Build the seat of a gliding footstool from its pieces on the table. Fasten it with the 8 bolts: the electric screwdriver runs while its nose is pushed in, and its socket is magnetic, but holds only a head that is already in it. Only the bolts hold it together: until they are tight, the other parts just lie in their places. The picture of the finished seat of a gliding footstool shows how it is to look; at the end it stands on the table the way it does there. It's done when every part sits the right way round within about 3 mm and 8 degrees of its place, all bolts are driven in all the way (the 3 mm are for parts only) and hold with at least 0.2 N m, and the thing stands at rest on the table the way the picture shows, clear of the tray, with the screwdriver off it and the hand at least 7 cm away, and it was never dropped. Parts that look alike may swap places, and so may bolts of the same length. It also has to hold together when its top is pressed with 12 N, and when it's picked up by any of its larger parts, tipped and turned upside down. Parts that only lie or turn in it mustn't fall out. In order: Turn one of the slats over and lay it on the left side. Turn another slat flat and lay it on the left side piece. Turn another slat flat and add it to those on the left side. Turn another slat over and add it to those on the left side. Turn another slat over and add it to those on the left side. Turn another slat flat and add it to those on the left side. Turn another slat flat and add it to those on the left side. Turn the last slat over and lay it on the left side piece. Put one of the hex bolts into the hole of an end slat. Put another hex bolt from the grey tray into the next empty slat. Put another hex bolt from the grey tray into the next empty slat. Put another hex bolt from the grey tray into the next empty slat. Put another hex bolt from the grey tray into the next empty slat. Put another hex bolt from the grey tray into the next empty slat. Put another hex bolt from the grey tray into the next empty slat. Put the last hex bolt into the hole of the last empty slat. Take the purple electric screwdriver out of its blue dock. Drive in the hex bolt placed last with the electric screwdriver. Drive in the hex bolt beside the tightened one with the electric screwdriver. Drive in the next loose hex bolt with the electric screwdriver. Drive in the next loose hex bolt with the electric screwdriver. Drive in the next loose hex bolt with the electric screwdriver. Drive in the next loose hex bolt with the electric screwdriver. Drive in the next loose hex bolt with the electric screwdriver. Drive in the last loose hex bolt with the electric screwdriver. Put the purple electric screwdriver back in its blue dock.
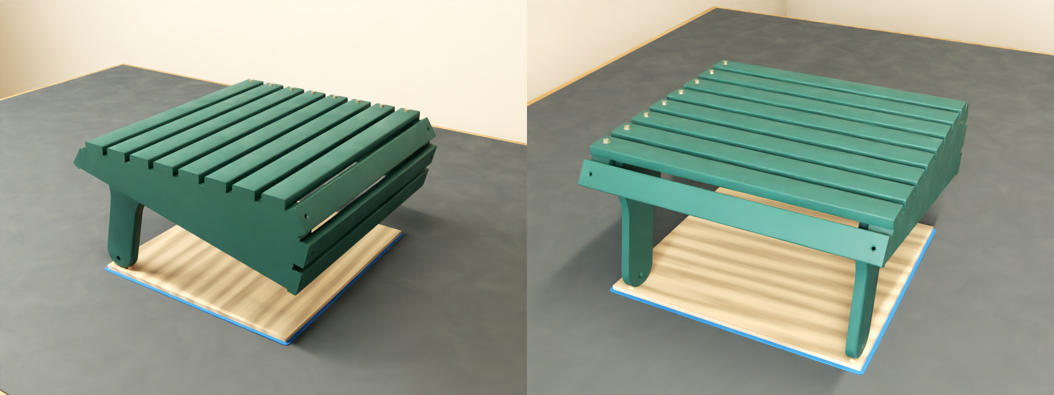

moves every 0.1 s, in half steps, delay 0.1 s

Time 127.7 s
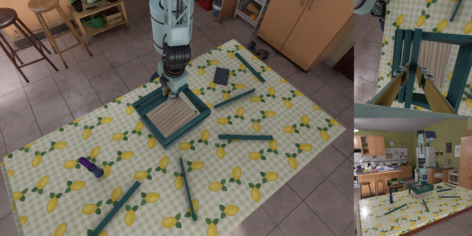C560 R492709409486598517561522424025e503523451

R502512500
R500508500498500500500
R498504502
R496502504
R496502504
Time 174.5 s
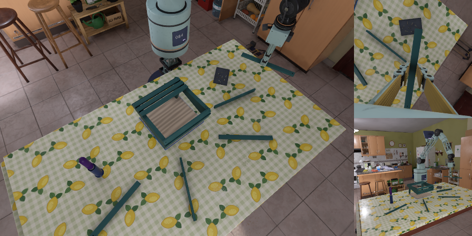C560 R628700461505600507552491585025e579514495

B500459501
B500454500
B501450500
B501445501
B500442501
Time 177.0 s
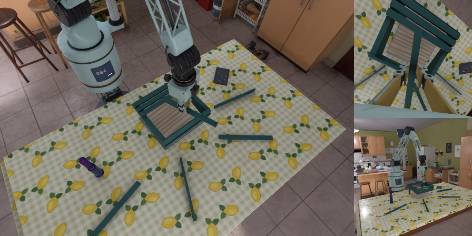C560 R512699382505600508551491585025e461514414

R502500500
hold
hold
hold
hold
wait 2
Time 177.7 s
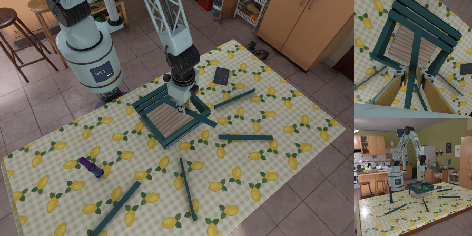C560 R512699382505600507551492585025e461514415

hold
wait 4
R491500505500494500500
R481500510500484500500
R472500515502470498500
R468500519504456498500
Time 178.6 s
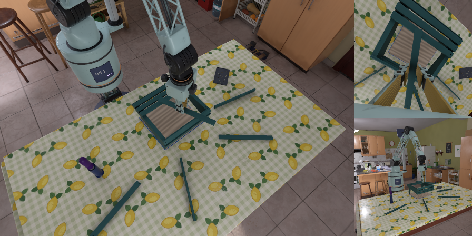C560 R509700384504600508540491591025e460513415

R466502521506444501500
R463502522506436501500
R461504522506434501500
R459504524506432503500
R461508524506432505500
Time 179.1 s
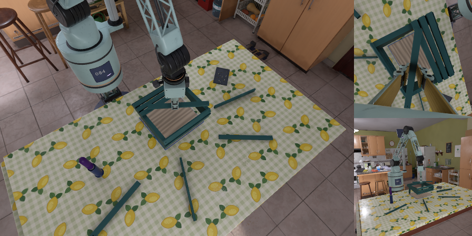C560 R499700390499599513481487597025e458512414

R465510525506434505500
R470516521506444505500
R474522519504456504500
R481528512502472502500
R489528505
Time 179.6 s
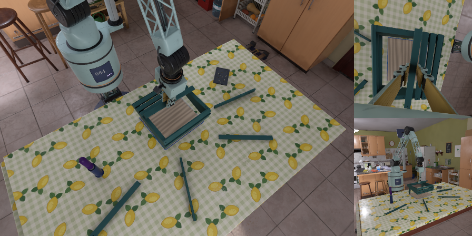C560 R492706396489598514439482577025e462515414

R496520502
R500508500
R500500500
hold
hold
hold
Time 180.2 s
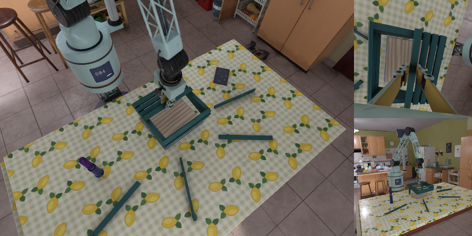C560 R491708396489598514439482577025e463517413

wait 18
R500506500
R500514500
R500516500
R500510500500498500500
R500506502
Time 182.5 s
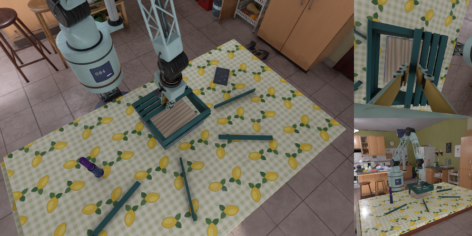C560 R491711396489598514439482577025e465519412

R500502504
R498502504
R498502504
R498500504
hold
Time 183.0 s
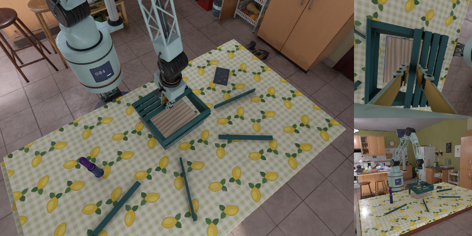C560 R491712396489598514438482577025e465518412

R498500502
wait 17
R500500502500500502514
R500500502500500502512
hold
hold
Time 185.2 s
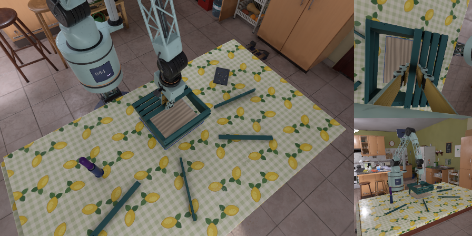C560 R490712397489598514439482577034e465518412

hold
R500492500
R500482500
R500484500
R500494498
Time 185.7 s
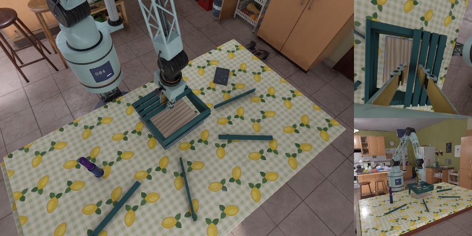C560 R491709397489598514439482577038e464517414

hold
hold
hold
hold
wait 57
R498490500
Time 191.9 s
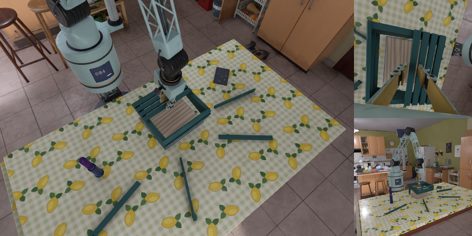C560 R491709397488598514439482577038e464517413

R496474498
R490464481
R479468456500498502500
R467480428495498506500
R457492413491498509500
